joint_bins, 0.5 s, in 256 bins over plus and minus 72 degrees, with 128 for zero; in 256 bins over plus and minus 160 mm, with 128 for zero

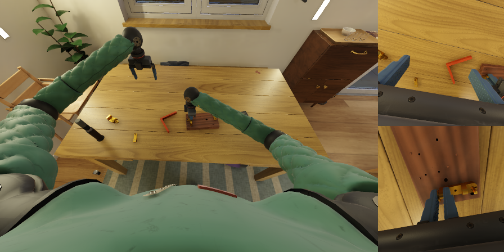R joints 41 23 -63 104 -134 101 148, 662 14 54, 1 0 -100, -99 -11 -1, 10. L joints 57 47 -52 103 70 -105 46, 781 296 278, 0 0 -100, 0 -100 0, 110. Torso joints 778. Camera 135 6 763, 54 2 -84, 4 -100 0

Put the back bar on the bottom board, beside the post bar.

128 128 128 128 128 128 128 59 128 128 128 128 128 128 128 255 128
